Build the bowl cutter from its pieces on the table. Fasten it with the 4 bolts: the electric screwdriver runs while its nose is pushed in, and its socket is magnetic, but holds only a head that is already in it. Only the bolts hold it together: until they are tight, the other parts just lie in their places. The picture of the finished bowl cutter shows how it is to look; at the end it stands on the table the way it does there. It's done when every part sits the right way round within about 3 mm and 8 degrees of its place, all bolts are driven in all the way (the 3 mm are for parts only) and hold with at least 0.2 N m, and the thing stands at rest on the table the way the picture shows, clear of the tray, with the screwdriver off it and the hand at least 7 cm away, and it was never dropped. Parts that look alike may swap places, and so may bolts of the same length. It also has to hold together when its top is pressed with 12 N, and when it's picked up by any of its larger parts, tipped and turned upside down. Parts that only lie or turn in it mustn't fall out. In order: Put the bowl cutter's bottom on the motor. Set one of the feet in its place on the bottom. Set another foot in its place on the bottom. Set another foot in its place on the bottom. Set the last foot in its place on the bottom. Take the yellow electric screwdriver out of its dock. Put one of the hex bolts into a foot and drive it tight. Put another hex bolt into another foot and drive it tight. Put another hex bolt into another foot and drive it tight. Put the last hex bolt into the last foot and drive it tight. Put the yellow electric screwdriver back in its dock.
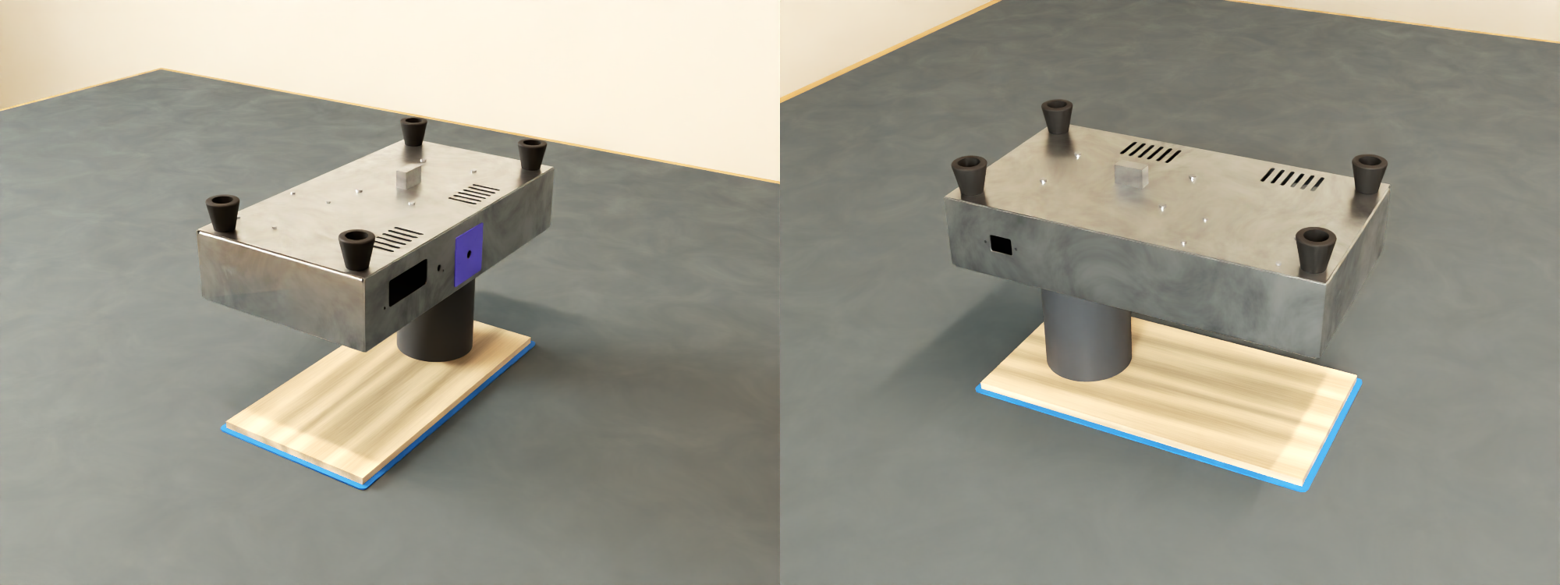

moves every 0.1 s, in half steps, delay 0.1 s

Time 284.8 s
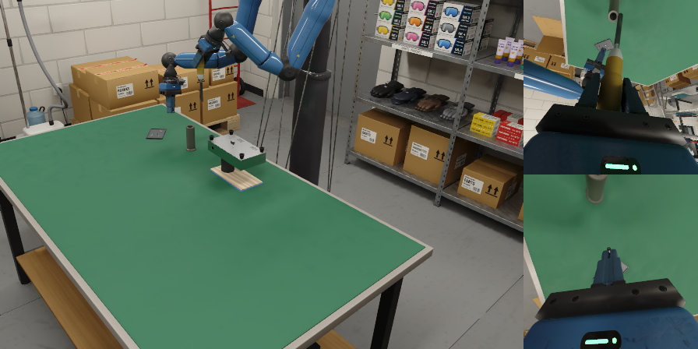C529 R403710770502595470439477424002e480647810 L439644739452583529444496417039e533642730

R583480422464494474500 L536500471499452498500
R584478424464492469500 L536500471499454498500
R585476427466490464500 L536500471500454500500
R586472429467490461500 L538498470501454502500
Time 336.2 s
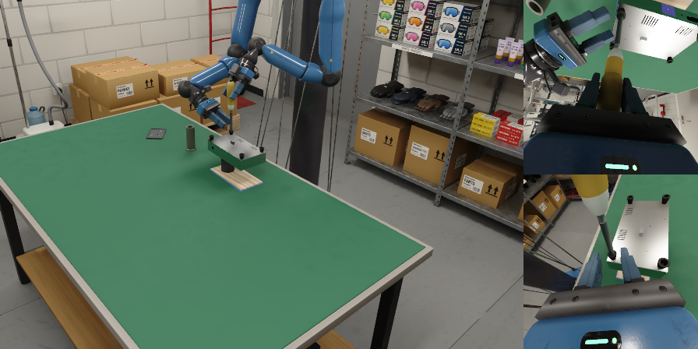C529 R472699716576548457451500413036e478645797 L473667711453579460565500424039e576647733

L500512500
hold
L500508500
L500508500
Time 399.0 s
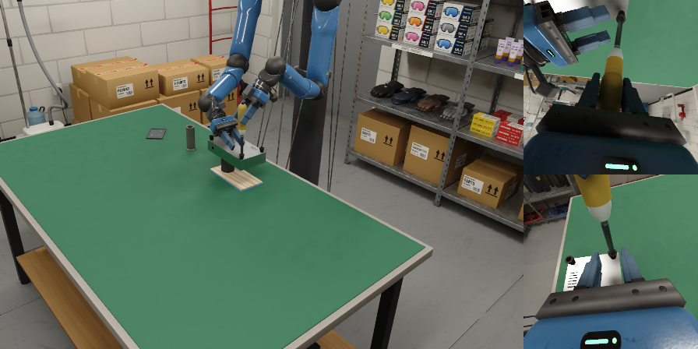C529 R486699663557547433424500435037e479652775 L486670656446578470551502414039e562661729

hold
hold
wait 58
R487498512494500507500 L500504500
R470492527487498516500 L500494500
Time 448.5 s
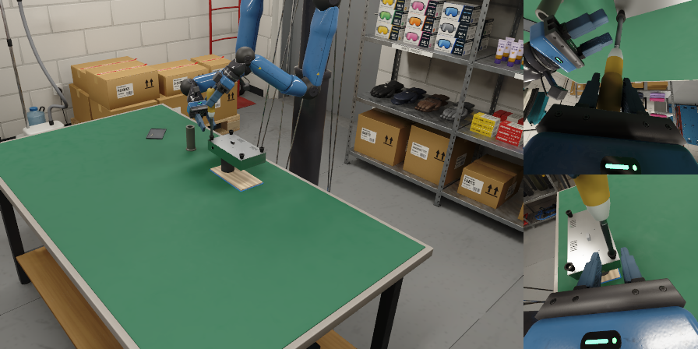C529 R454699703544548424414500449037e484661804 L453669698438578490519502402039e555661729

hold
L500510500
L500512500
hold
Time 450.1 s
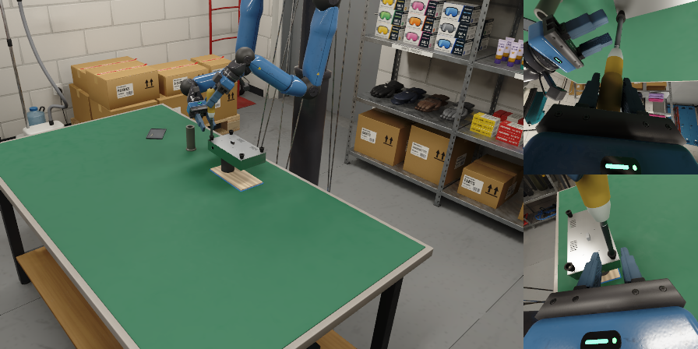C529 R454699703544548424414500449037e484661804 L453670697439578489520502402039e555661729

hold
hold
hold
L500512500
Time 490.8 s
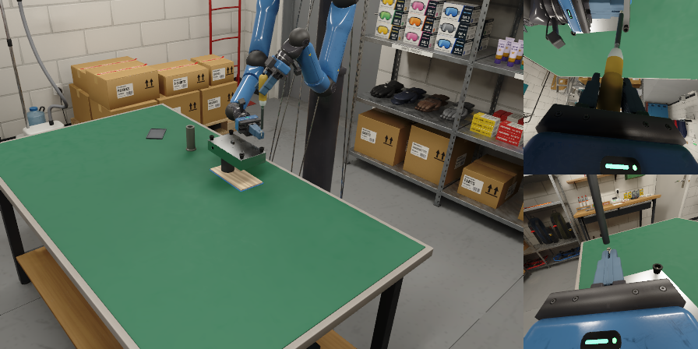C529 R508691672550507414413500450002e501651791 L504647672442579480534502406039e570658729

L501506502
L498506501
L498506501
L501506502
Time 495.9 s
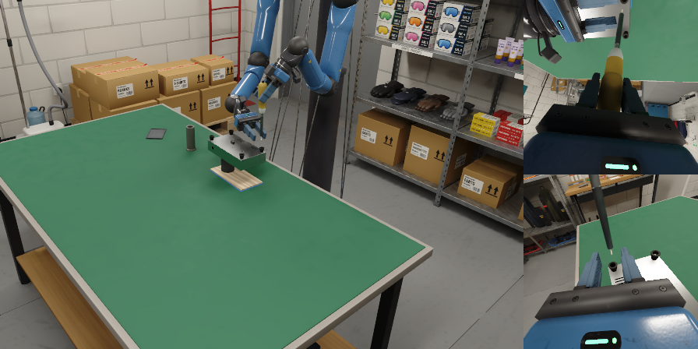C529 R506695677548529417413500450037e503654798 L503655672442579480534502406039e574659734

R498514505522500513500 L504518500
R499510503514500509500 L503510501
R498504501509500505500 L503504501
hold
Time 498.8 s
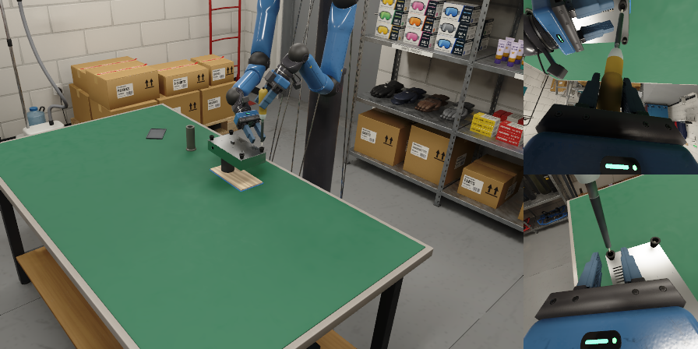C529 R505699678544548424414500450037e503654797 L504660672442579480534502406039e576660737

L501500502
L501504502
L500506500
L500506500
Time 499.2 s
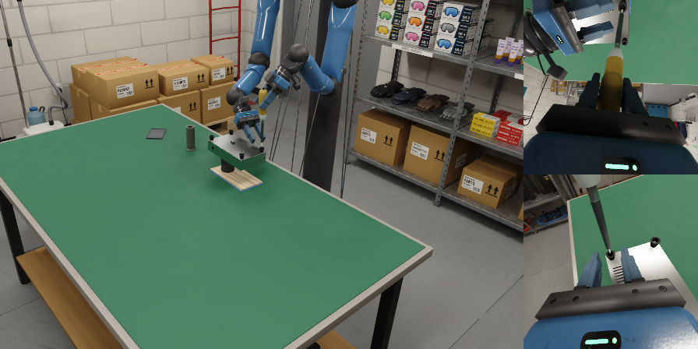C529 R505699678544548424414500450037e503654797 L504661672442579480534502406039e576660737

L501506502
L501506502
L501506502
L501506502
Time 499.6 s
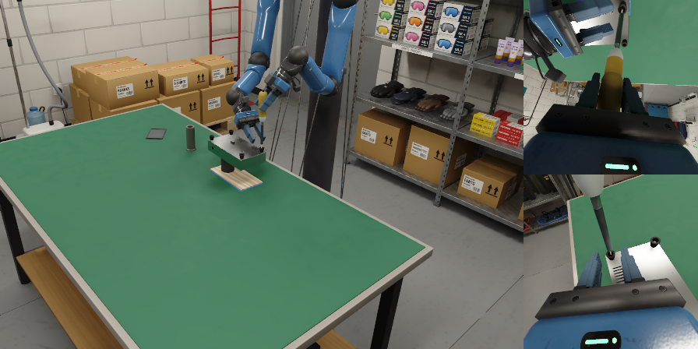C529 R505699678544548424414500450037e503654797 L504663672442579480534502406039e577660738

L501506502
L503506501
L502506499
L500506500
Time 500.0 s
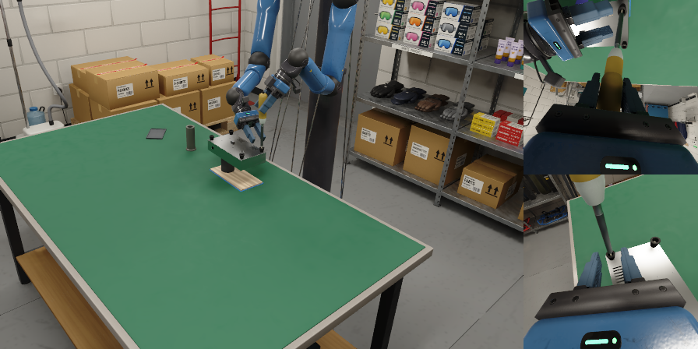C529 R505699678544548424414500450037e503654797 L504664672442579480534502406039e578660739

L501506502
L501506502
L500506500
L501506502
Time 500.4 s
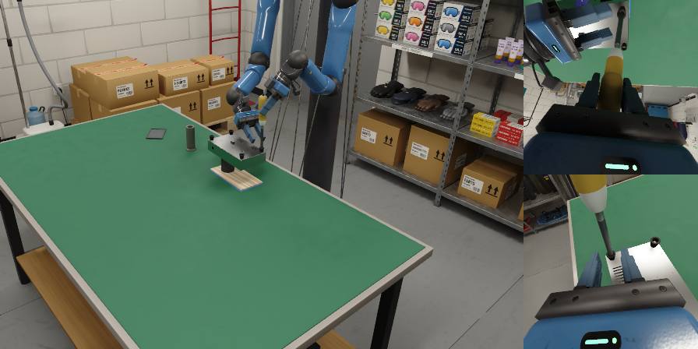C529 R505699678544548424414500450037e503654797 L504667672442579480534502406039e578661740

L501506502
L501508502
L500496500
hold
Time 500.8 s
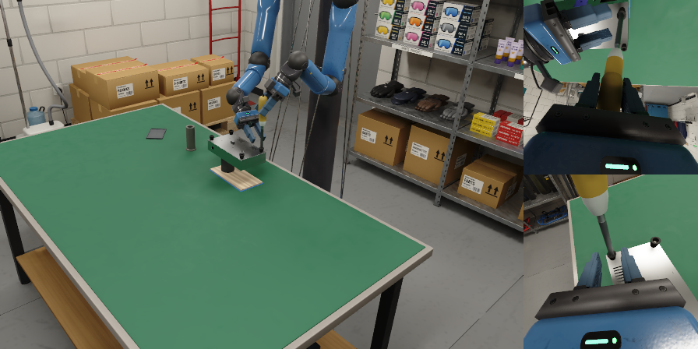C529 R505699678544548424414500450037e503654797 L504667672441579480534502406039e579661740

hold
hold
hold
hold
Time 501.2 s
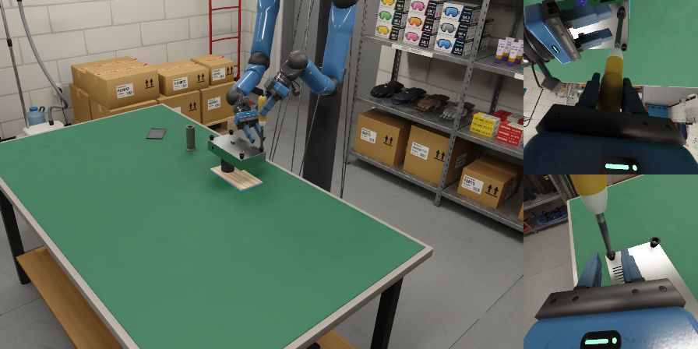C529 R505699678544548424414500450037e503654797 L504667672442579481534502406039e578661740

L503500501
hold
L502502499
L502504499
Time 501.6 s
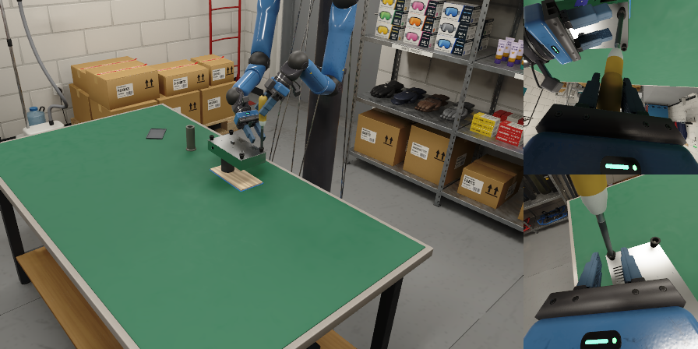C529 R505699678544548424414500450037e503654797 L504667672441579480534502406039e579661740

hold
L502502499
L503502501
hold
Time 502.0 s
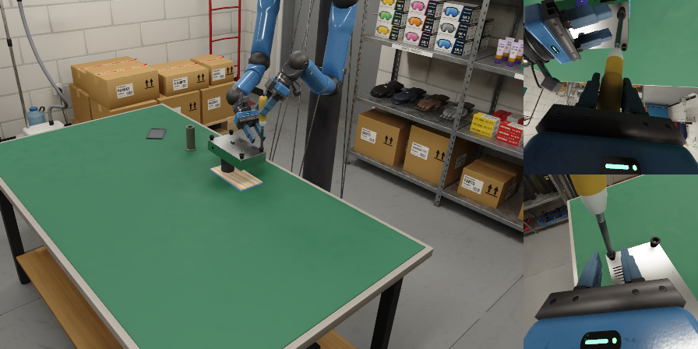C529 R505699678544548424414500450037e503654797 L504667672441578481534502406039e579661740

L501504502
L498504501
hold
L499502498
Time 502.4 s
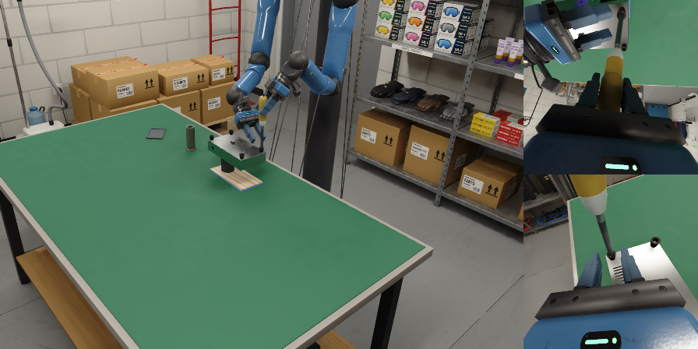C529 R505699678544548424414500450037e503654797 L504667672441578480534502406039e579661740

L499502496
L501502497
L504502499
L504502500
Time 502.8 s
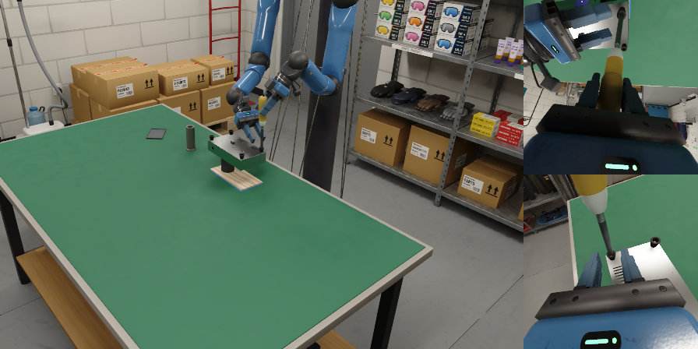C529 R505699678544548424414500450037e503654797 L504667672441579481534503406039e578661740

L503502501
L501502502
hold
L498502501
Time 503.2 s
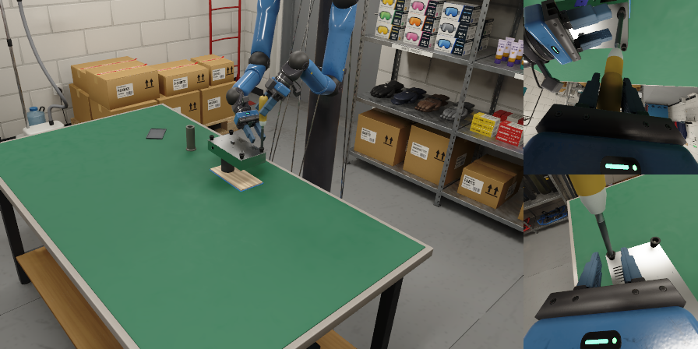C529 R505699678544548424414500450037e503654797 L505667672441578480534502406039e579661740

hold
L500502500
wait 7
L500504500
hold
L500506500
hold
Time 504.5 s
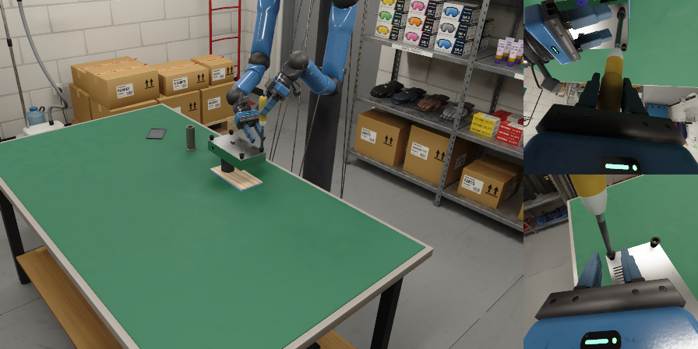C529 R505699678544548424414500450037e503654797 L504667672441579480534502406039e579661740

hold
hold
L500506500
hold
hold
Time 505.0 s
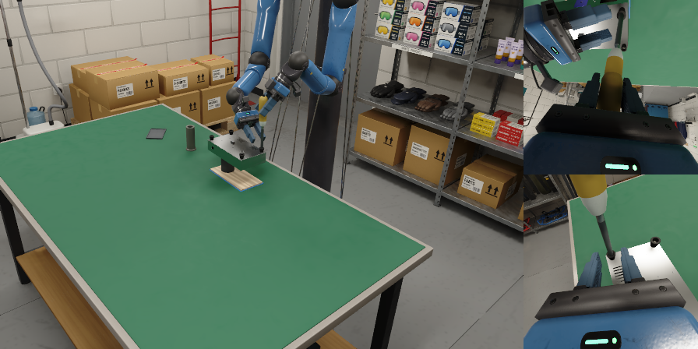C529 R505699678544548424414500450037e503654797 L504667672441579480534502406039e579661741

L500506500
hold
hold
hold
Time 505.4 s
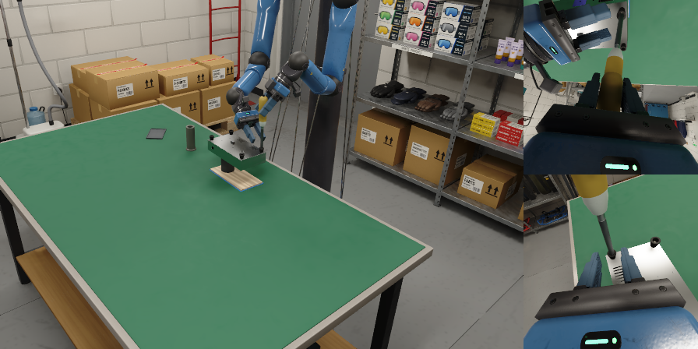C529 R505699678544548424414500450037e503654797 L504667672441578480534501406039e579661741

hold
hold
L503504501
L503502503
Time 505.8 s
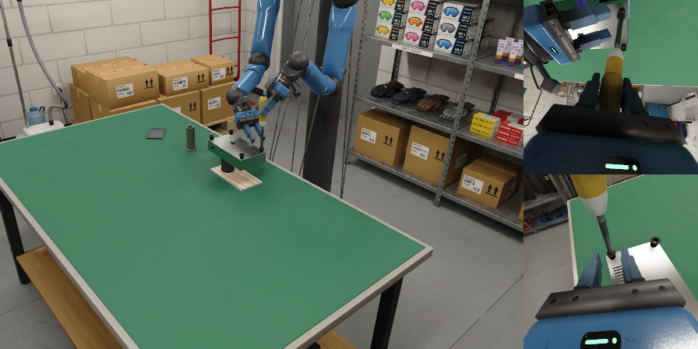C529 R505699678544548424414500450037e503654797 L505667672442579480534502406039e579661741

hold
L503502501
hold
L503502501
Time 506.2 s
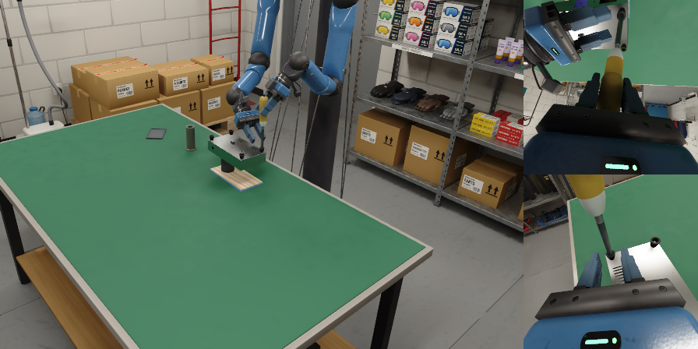C529 R505699678544548424414500450037e503654797 L505667672441578480534502406039e579661741

hold
L503502503
hold
L501502504
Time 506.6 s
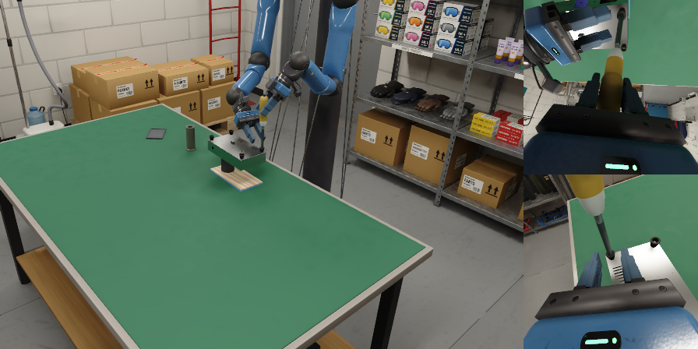C529 R505699678544548424414500450037e503654797 L505667673441578480534502406039e580661741

L499502503
L497502503
L496502501
L497500499
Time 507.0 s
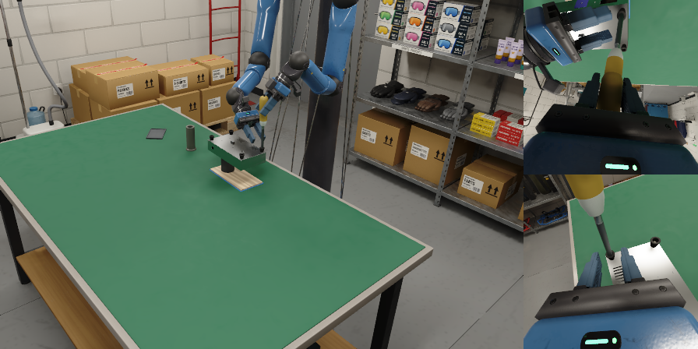C529 R505699678544548424414500450037e503654797 L505667673441578480534501406039e579661741

L499500496
L500500496
L503500497
L506500500
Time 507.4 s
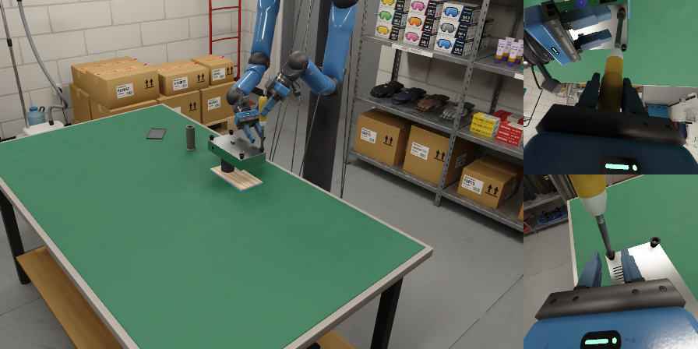C529 R505699678544548424414500450037e503654797 L504667672441579480534502406039e579661740

L507500501
L506502504
L504502505
L502502506
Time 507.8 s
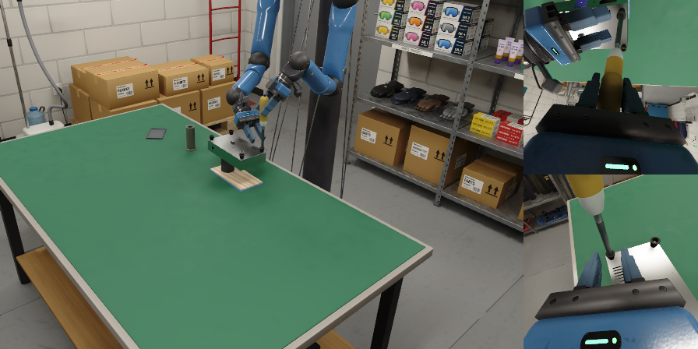C529 R505699678544548424414500450037e503654797 L505667672441578480534502406039e580661741

L500502504
L498502505
L495502504
L496502500
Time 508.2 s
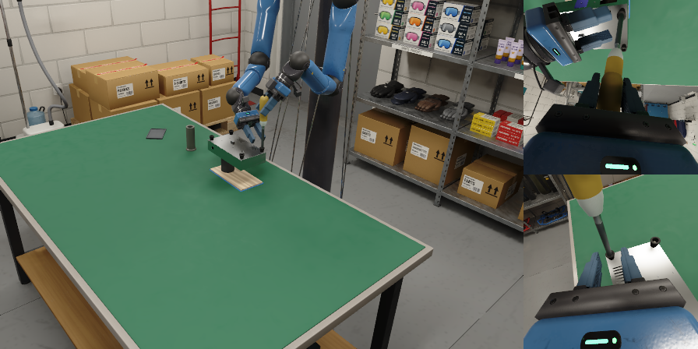C529 R505699678544548424414500450037e503654797 L505667673441578479534501406039e580661742

L497502497
L499502496
L501500497
L503500497
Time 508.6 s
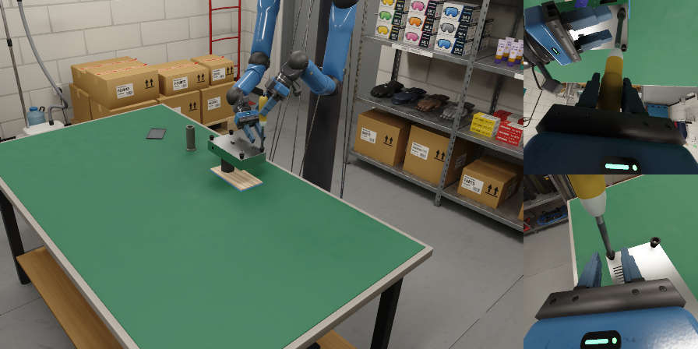C529 R505699678544548424414500450037e503654797 L505667673442579480534502406039e579661741

L504502499
L505502502
hold
L501500504
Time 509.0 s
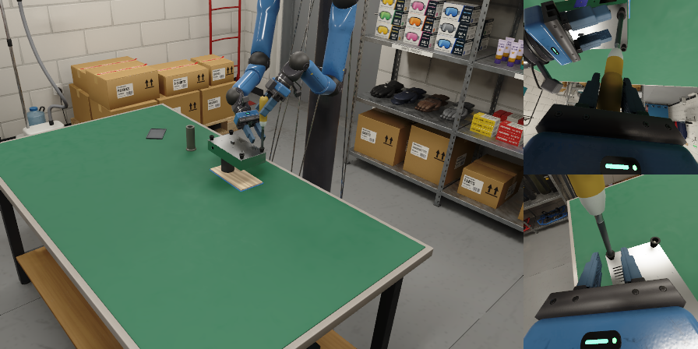C529 R505699678544548424414500450037e503654797 L505667672441578480534502406039e579661741

hold
L500502500
L500502500
hold
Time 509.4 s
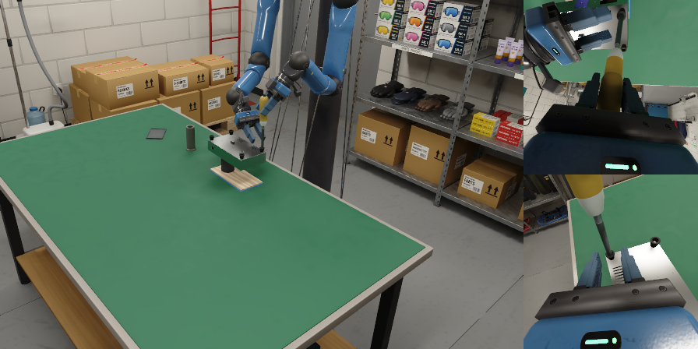C529 R505699678544548424414500450037e503654797 L505667673441578480534502406039e579661741

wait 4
L500504500
hold
L501504502
L500506500
L500506500
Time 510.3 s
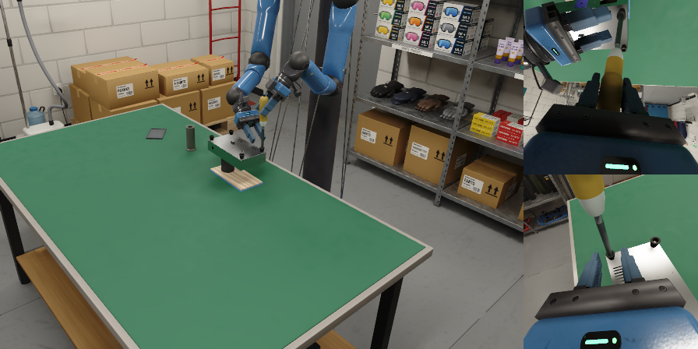C529 R505699678544548424414500450037e503654797 L505667673441578480534502406039e579661741

hold
hold
hold
L501506502
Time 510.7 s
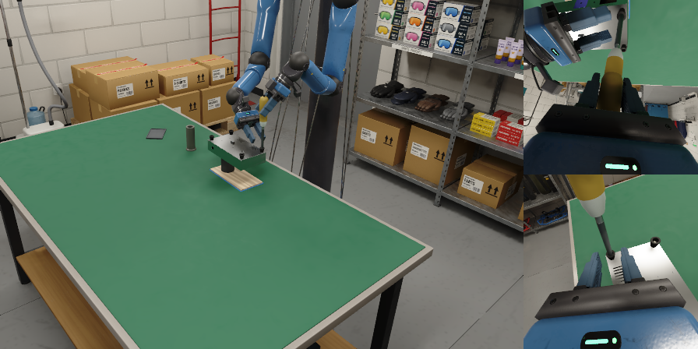C529 R505699678544548424414500450037e503654797 L505668673441578480534502406039e580661741

hold
hold
hold
hold
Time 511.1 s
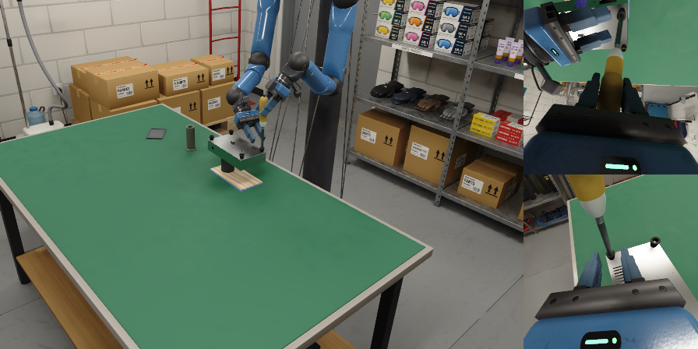C529 R505699678544548424414500450037e503654797 L505668673441578479534501406039e580661742

hold
hold
hold
L501506502
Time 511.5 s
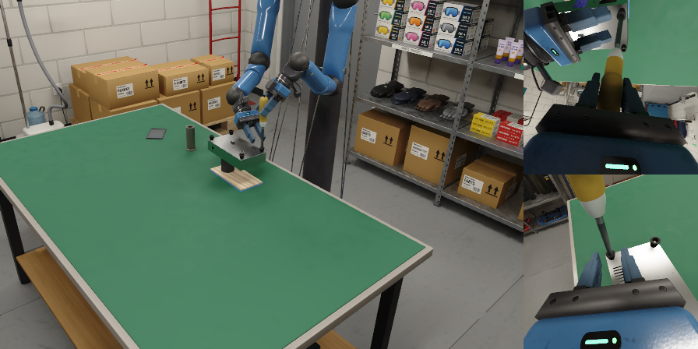C529 R505699678544548424414500450037e503654797 L505668673441578480534501406039e580661742

L501508502
hold
L501508502
hold
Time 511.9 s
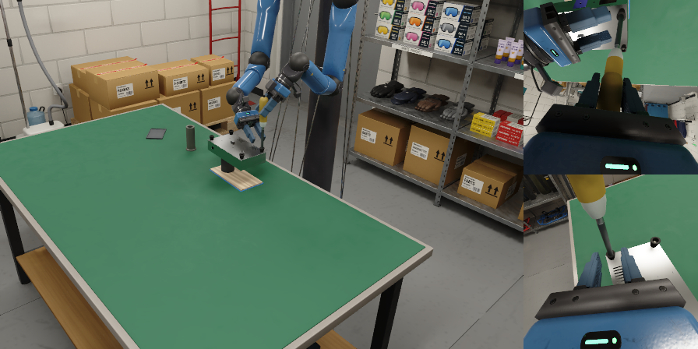C529 R505699678544548424414500450037e503654797 L505668673441578479534501406039e580661742

L501510502
hold
hold
L500508500
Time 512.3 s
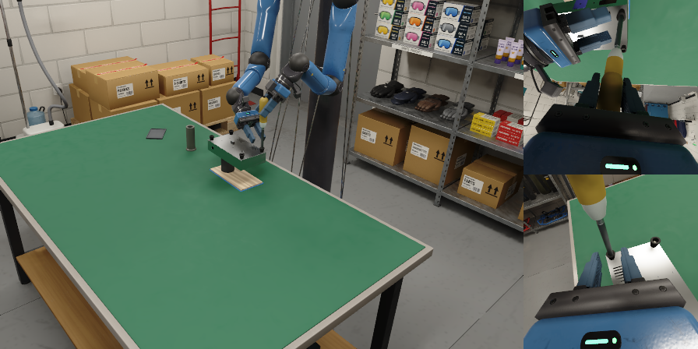C529 R505699678544548424414500450037e503654797 L505668673441578479534501406039e580661742

L500510500
hold
hold
hold
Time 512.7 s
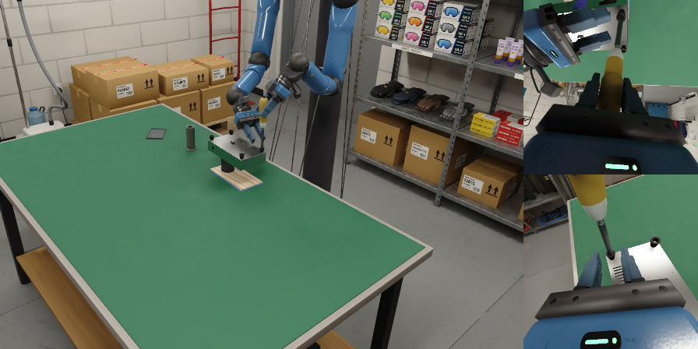C529 R505699678544548424414500450037e503654797 L505669673441578480534501406039e580661742

L501510502
hold
hold
hold
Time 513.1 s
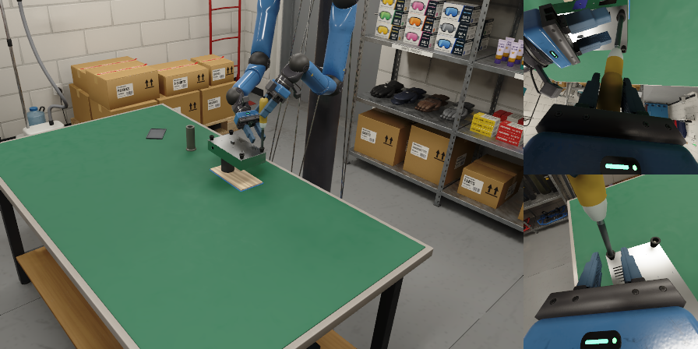C529 R505699678544548424414500450037e503654797 L505669673441578479534501406039e580661742

hold
L500510500
hold
hold
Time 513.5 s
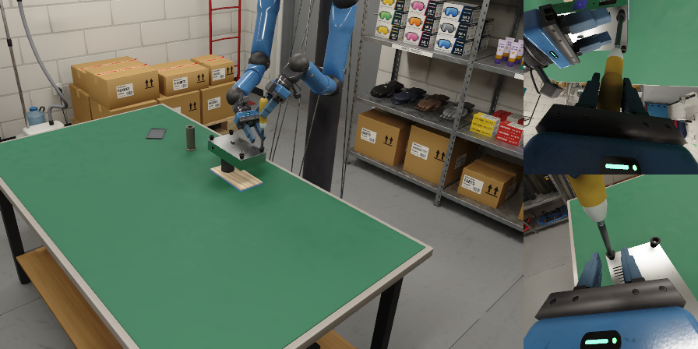C529 R505699678544548424414500450037e503654797 L505669673441578479534501406039e580661742

L501510502
hold
hold
hold
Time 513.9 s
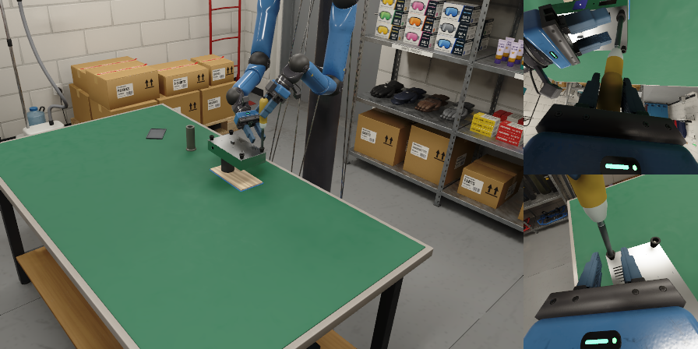C529 R505699678544548424414500450037e503654797 L505669673441578479534501406039e580661742

L500510500
hold
L501510502
hold
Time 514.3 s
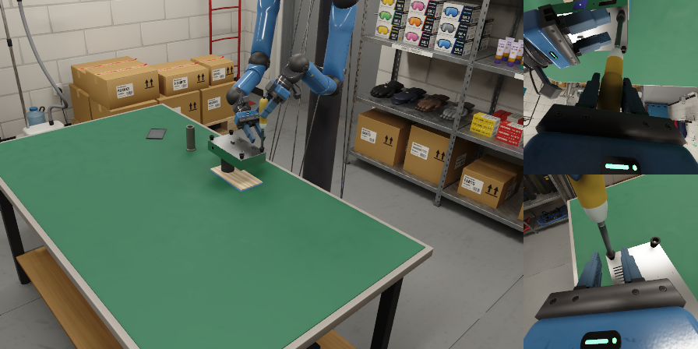C529 R505699678544548424414500450037e503654797 L505669673441578480534501406039e580661742

hold
L500510500
hold
L501510502
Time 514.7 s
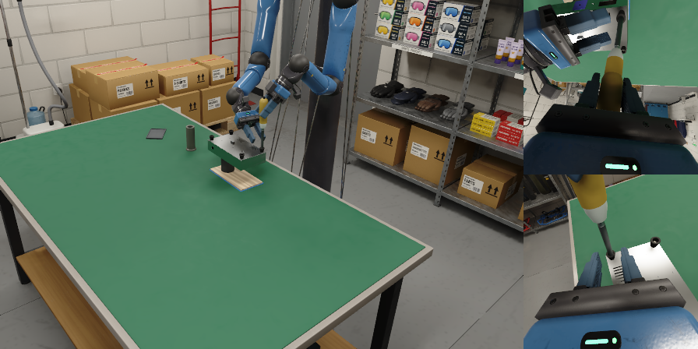C529 R505699678544548424414500450037e503654797 L505670673441578479534501406039e580661742

L501510502
hold
L501512502
hold
